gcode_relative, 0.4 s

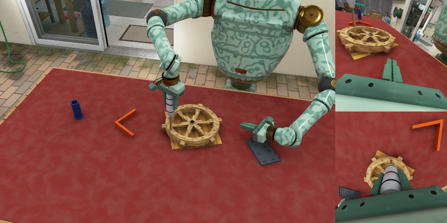R 593 -213 198, 1 0 -100, -30 -95 -1, 37. L 449 92 54, -29 -92 -27, -96 30 0, 2. Base. Camera 1419 131 985, -67 -29 -68, -39 92 -1

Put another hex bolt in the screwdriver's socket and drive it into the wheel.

T1 G91 G1 X-20.5 Y38.2 Z15.5 A0.0 B0.0 C-0.6 S27.0
T2 G91 G1 X0.0 Y0.0 Z0.0 A0.0 B0.0 C0.0 S0.3
